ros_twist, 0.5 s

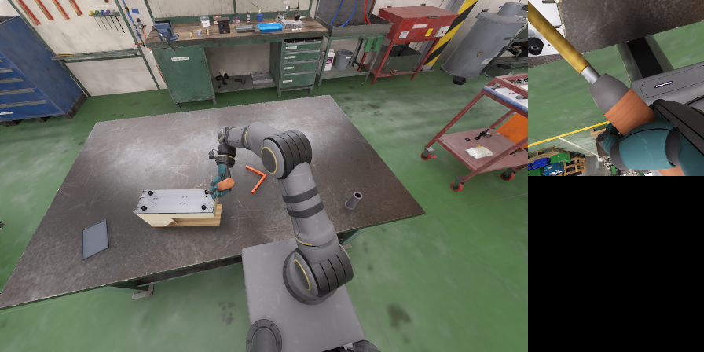R 327 263 1046, -67 74 -2, -53 -50 -68, 0, tips 30 55 86, 17 30 60, 5 29 59. Base. Camera 12 145 1549, 58 -12 -81, -20 -98 0

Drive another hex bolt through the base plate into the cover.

twist: {linear: {x: 0.024, y: -0.066, z: -0.050}, angular: {x: 0.16, y: -0.40, z: 0.50}}
gripper: {position: 0.000}
thumb: {thumb_x: 0.000, thumb_y: 0.000, thumb_z: 0.000}
index: {index_x: 0.000, index_y: 0.000, index_z: 0.000}
middle: {middle_x: 0.000, middle_y: 0.000, middle_z: 0.000}
cmd_vel: {linear: {x: 0.000, y: 0.000}, angular: {z: 0.000}}
